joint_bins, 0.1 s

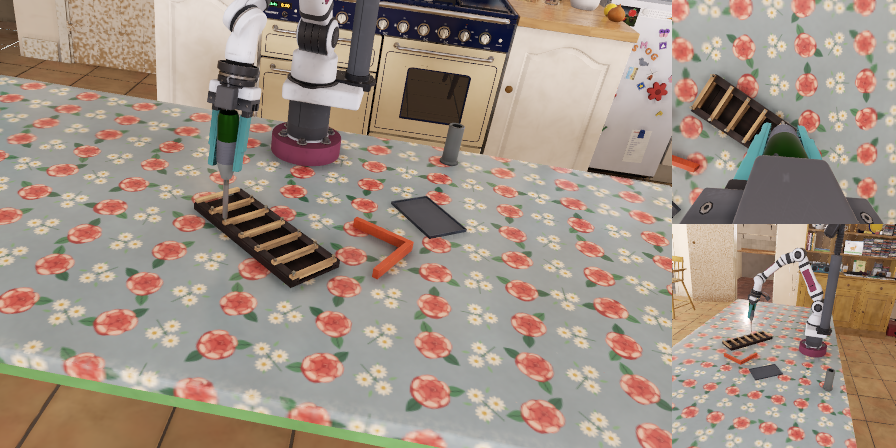R joints 11 24 108 -10 41 -11, 426 -82 151, 23 -4 -97, -18 -98 0, 37. Camera 1395 191 644, -86 -6 -51, -13 98 12

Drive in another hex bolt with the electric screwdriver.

128 128 128 128 127 128 1
